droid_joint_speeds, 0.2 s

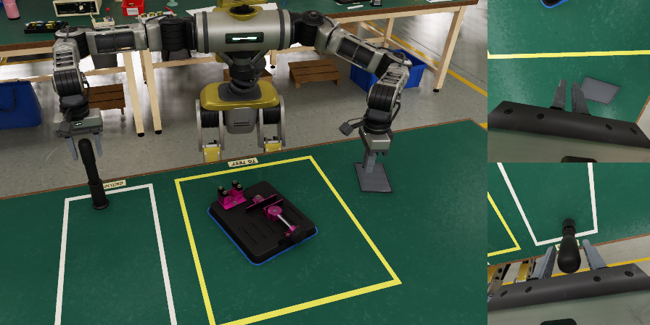R joints 95 81 -93 96 -89 92 5, 400 -460 185, 0 0 -100, 17 -99 0, 52. L joints 71 48 -64 86 76 -100 118, 501 292 153, 0 0 -100, -100 9 0, 12. Torso joints 385. Base. Camera 1364 -138 841, -80 9 -60, 11 99 0

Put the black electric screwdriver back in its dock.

[0.21, -0.04, 0.22, -0.06, 0.07, 0.43, -0.01, 0.52, 0.00, 0.00, 0.00, 0.01, 0.00, 0.00, 0.00, 0.90, -0.001, 0.000, 0.000, 0.00]
